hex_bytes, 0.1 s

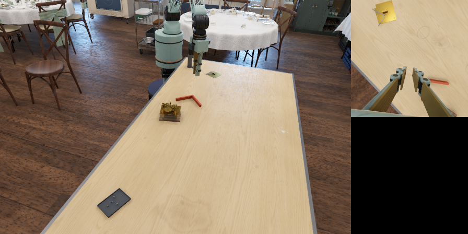R 167 726 1533, 0 100 0, 39 1 -92, 24. Base. Camera 867, 1 59 80, 100 -2 0

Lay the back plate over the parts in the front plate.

8EA7788367FF8048E7DD1800800800
